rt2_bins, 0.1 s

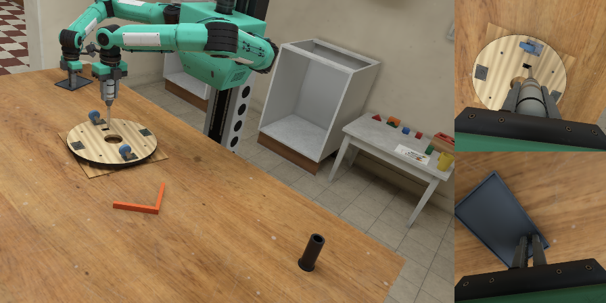R 486 -441 15, 0 1 -100, 9 100 1, 9. L 595 -7 171, 0 0 -100, -100 0 0, 35. Base. Camera 1305 999 752, -71 -47 -52, -63 75 19

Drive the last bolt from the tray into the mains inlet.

0 128 128 127 128 128 128 233 127 128 128 128 128 128 255 128 128 128
